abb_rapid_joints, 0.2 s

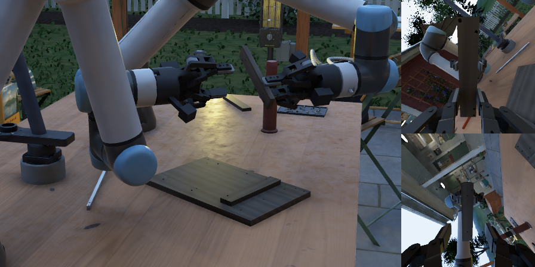R joints 39 30 136 256 94 120, 412 17 1010, 82 57 0, -29 41 -86, 60. L joints 8 46 62 19 47 -59, 514 52 995, -82 -57 -1, -28 42 -86, 29. Camera 687 -1263 1324, -23 92 -31, 97 24 0
T_ROB_R: MoveAbsJ [39.3,30.3,135.8,256.0,94.5,120.2], vmax, fine, tool0;
T_ROB_R: g_MoveTo 60.2;
T_ROB_L: MoveAbsJ [8.2,46.0,62.3,19.0,46.8,-59.2], vmax, fine, tool0;
T_ROB_L: g_MoveTo 28.9;

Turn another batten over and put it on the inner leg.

T_ROB_R: MoveAbsJ [39.4,30.3,135.7,255.9,94.5,120.2], vmax, fine, tool0;
T_ROB_L: MoveAbsJ [8.3,46.4,62.3,18.2,46.4,-60.1], vmax, fine, tool0;
T_ROB_L: g_MoveTo 15.4;
